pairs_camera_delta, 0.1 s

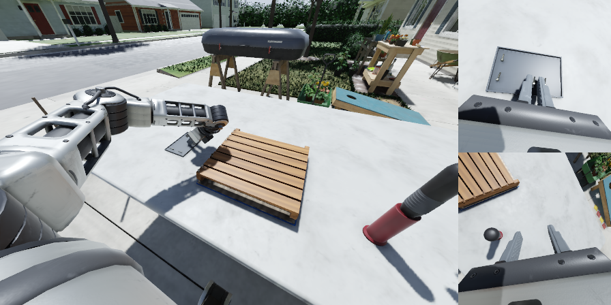R 428 -48 217, 3 20 98, 66 -74 13, 52. L -159 -50 658, -59 32 74, 52 -55 65, 12. Base. Head 28 40. Camera 404, 0 -76 -64

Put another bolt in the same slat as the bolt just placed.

R: position x=+0 y=+0 z=+0 | L: position x=+0 y=+2 z=+1 grip=-1 | base forward=+0 left=+0 turn_left=+0.0 | head pan=-0.1 tilt=+0.0
